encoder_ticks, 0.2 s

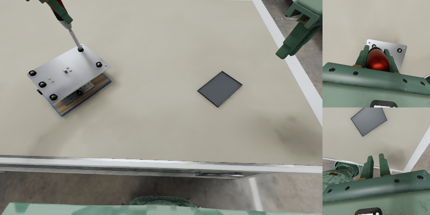R joints 122 56 -85 112 -121 130 -14, 477 -261 236, 0 0 -100, 43 -90 0, 16. L joints 102 44 -65 70 124 -116 20, 663 310 200, 21 -20 -96, -70 -71 0, 36. Torso joints 193. Base. Camera 201 2 449, 51 1 -86, 3 -100 0
3433,2683,1081,3318,670,3529,1886,16,3206,2544,1305,2849,3456,733,2270,36,193,0,0,2048

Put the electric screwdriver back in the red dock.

3433,2683,1081,3319,670,3529,1887,16,3227,2556,1301,2854,3480,710,2292,0,194,0,0,2048
